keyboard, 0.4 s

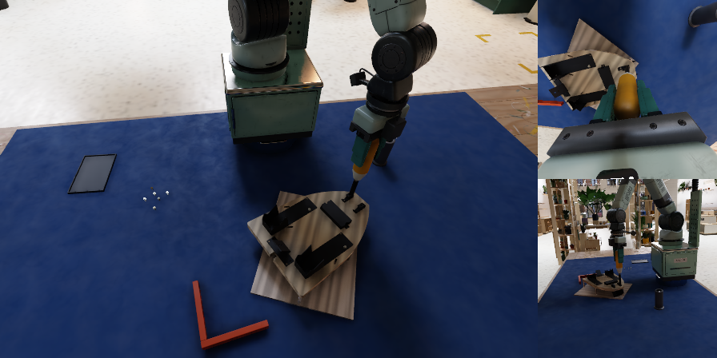R 213 423 438, 1 100 0, 85 -1 53, 35. Camera 633, 1 75 66, 100 -2 0

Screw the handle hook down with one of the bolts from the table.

> x34
